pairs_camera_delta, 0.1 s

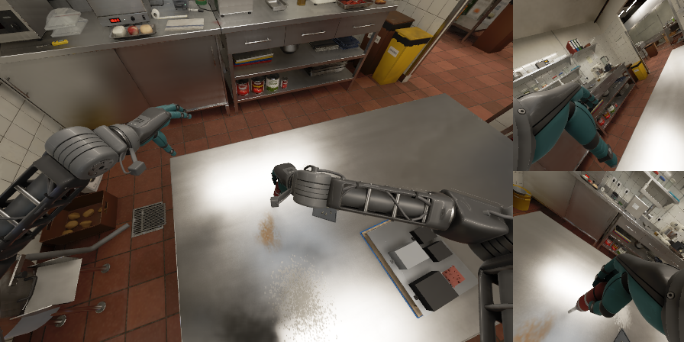R 79 53 589, 0 51 86, -25 -83 50, 28, tips 15 24 124, 24 66 125, 6 68 125, -10 43 56. L -225 -108 500, 19 9 98, -34 94 -2, 96, tips 15 12 123, 21 -106 124, 4 -106 125, -13 -107 122. Base. Head 3 59. Camera 1477, 0 -51 -86

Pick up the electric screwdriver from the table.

R: position x=+0 y=-1 z=-1 grip=-15 thumb thumb_x=+0 thumb_y=+12 thumb_z=-3 index index_x=-1 index_y=-4 index_z=-1 middle middle_x=+0 middle_y=-7 middle_z=-3 ring ring_x=+0 ring_y=+0 ring_z=+0 | L: position x=+0 y=+0 z=+0 thumb thumb_x=+0 thumb_y=+0 thumb_z=+0 index index_x=+0 index_y=+0 index_z=+0 middle middle_x=+0 middle_y=+0 middle_z=+0 ring ring_x=+0 ring_y=+0 ring_z=+0
